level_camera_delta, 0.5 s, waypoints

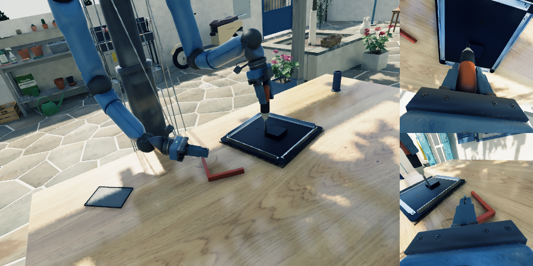R -63 507 752, 95 23 -19, -19 -1 -98, 2. L 193 392 892, 17 97 -16, 72 -1 69, 38. Base. Camera 1342, -8 49 87, 99 16 0

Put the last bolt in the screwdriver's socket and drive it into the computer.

R501500500500500500501 L485464490500506500492 B500500500
